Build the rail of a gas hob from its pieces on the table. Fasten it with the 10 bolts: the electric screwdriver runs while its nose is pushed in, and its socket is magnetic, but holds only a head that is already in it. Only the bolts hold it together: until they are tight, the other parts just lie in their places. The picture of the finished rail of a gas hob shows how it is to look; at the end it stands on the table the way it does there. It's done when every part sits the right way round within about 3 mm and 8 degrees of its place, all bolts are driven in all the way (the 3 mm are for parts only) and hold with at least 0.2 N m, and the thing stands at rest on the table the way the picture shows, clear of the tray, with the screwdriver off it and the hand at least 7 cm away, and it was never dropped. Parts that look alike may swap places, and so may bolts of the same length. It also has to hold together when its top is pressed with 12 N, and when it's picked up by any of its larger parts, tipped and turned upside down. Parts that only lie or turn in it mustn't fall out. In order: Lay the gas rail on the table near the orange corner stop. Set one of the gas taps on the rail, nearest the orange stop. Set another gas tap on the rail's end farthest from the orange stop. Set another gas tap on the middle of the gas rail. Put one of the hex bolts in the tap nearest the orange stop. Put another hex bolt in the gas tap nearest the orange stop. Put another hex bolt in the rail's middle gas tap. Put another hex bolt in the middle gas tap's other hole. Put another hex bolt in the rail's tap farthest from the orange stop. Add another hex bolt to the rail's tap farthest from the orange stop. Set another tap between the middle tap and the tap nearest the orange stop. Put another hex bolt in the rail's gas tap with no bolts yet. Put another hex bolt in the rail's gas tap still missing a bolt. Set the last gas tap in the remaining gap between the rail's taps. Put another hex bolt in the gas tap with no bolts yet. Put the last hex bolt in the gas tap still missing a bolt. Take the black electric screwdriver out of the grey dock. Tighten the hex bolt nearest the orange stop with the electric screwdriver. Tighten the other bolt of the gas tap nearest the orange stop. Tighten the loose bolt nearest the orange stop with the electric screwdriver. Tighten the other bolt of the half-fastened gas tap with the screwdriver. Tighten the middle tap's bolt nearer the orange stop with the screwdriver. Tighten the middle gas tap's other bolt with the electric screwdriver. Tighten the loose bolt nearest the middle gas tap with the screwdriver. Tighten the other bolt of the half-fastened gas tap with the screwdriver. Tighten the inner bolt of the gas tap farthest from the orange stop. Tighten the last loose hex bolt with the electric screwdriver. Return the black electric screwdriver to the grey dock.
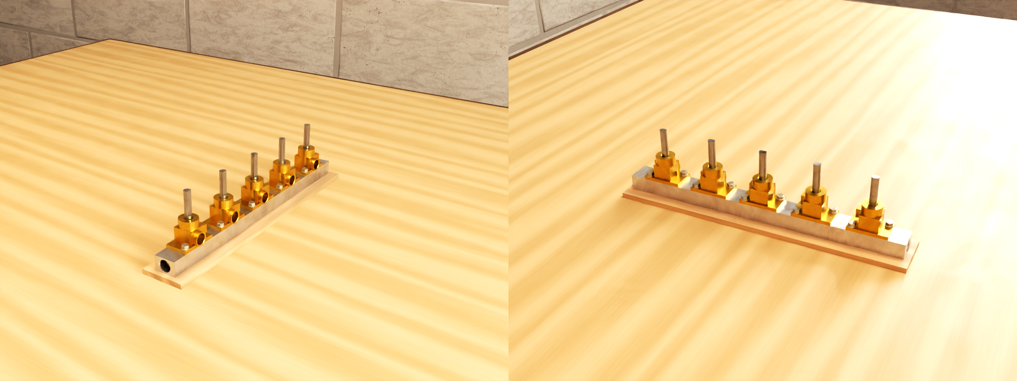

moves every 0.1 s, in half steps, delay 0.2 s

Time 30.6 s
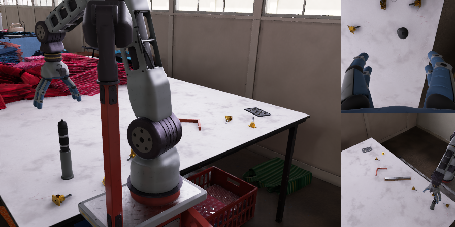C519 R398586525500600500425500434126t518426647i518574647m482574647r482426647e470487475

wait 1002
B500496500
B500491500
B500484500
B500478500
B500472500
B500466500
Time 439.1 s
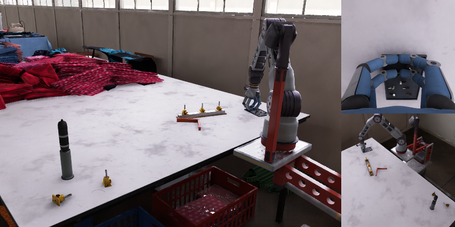C519 R634657727499600504590499543000t518493631i518507631m482510632r482490631e634526660

R500480500
hold
R500498500
hold
hold
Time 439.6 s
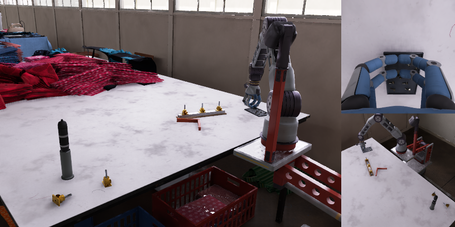C519 R634653727499600504590499543000t518492630i518507630m482510631r482490631e634524657

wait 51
R498486500500496500500
R498466498500492500500
R494444498500484500500
R488428496500478500500
R466430489500472498500
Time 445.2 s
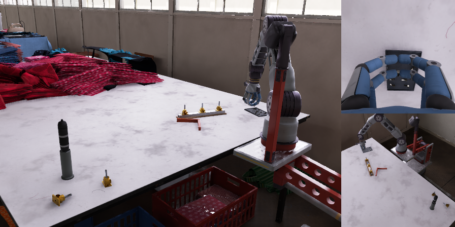C519 R634648727499600504588499547000t518492630i518507630m482510631r482490631e634522656

R439442477498466498500
R419464472498462498500
R415482470498462498500
R415496470498462498500
R419498470498462500500
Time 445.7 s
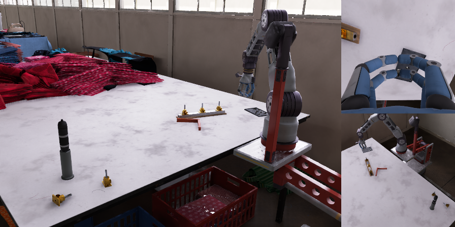C519 R619633722500600503570498571000t518492630i518507630m482510631r482490631e628515645

R421500470498462500500
R425500472498462500500
R427500472498462500500
R431500472498464500500
R435500472496464504500
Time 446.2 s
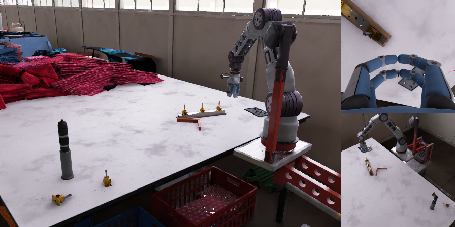C519 R598633714500600501541499591000t518492630i518507630m482510631r482490631e619513641

R437498474492464506500
R441496475486466510500
R445496477484468514500
R451496479482470516500
R454494481480472518500
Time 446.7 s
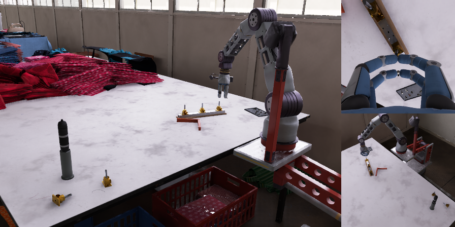C519 R581632706496600494509507599000t518492630i518507630m482510631r482490631e613514640

R458492483478474521500
R462494485479476523500
R464494487481478522500
R466494487481478524500
R466492487481480526500
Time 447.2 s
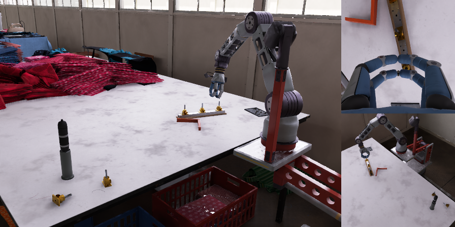C519 R569631701482595473482523595000t518492630i518507630m482510631r482490631e610517645

R468494487479480527500
R468492489479482527500
R468494491481482528500
R470492491481484528500
R470494491481484528500
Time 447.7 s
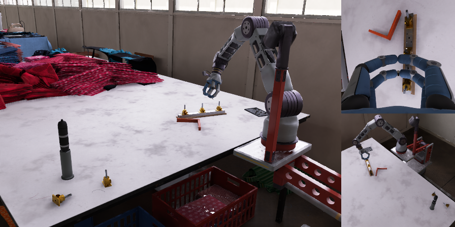C519 R560628697468582452458533585000t518492630i518507630m482510631r482490631e608524653

R470494491481486530500
R470494491481486532500
R470494493481488532500
R470496493481490532500
R468496493483490532500
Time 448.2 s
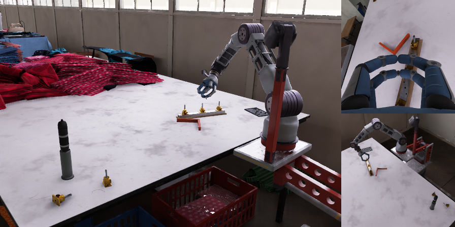C519 R551626694456561434437532571000t518492630i518507630m482510631r482490631e606532662

R466496493483490532500
R464496491483492532500
R464498491483494534500
R460498489485494536500
R456502489485494536500
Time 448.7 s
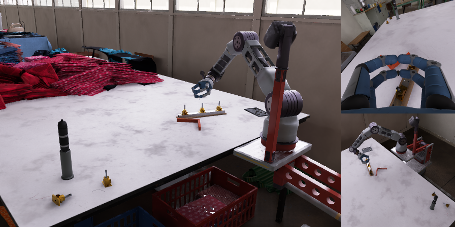C519 R542624691448535422423521561000t518492630i518507630m482510631r482490631e602543669

R450514485489496536500
R448534483493496534500
R460552487497498526500
R480566492498500514500
R496558498500500506500
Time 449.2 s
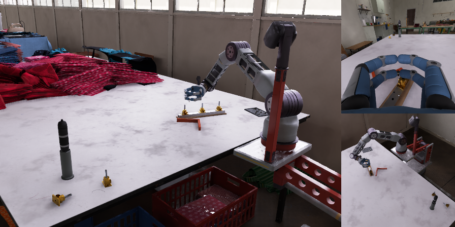C519 R529628688445510417417501555000t518492630i518507630m482510631r482490631e594557675

R500542498
R500526498
R500518500
R500510500
R500506500
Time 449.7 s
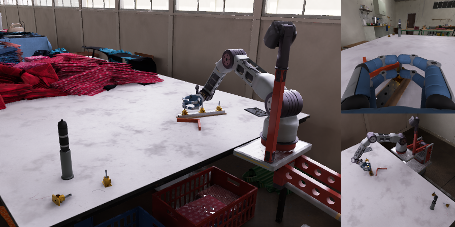C519 R528640687445507417417497555000t518492630i518507630m482510631r482490631e591568679

hold
hold
hold
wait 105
R500500500506504498500
R498500500514510492500
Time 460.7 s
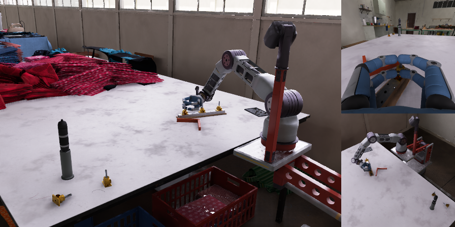C519 R528641687445507417417497555000t518492630i518507630m482510631r482490631e591569679

R496500500518512490500
R496502498516510492500
R498500498510508494500
R498498500508506494500
hold
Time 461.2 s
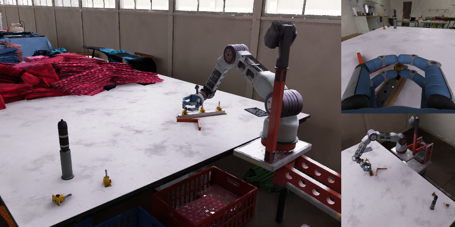C519 R527642687439520423421496561000t518492630i518507630m482510631r482490631e592561676

R498500500504502498500
hold
hold
hold
hold
